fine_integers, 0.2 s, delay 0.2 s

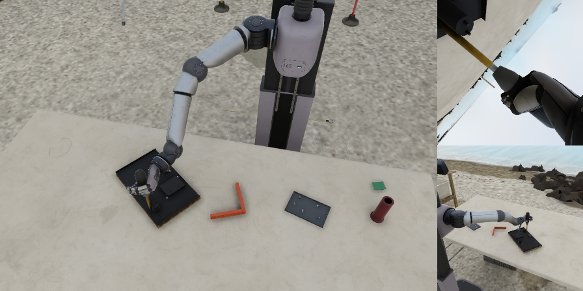R 675 -473 161, 49 -85 -20, 87 50 0, 0, tips 13 34 101, 17 38 104, 4 32 101, -11 38 103. Base. Camera 1227 -39 1125, -64 -15 -76, -21 98 -1
67465,-47308,16082,9267,15881,-7482,0,1259,3353,10087,1733,3819,10372,412,3217,10139,-1060,3813,10260,0,0,0

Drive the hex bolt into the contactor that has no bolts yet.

67356,-47236,15483,9209,15900,-7527,0,1518,5137,9401,1435,1197,8647,482,2925,9930,-1060,3807,10260,5,-8,0
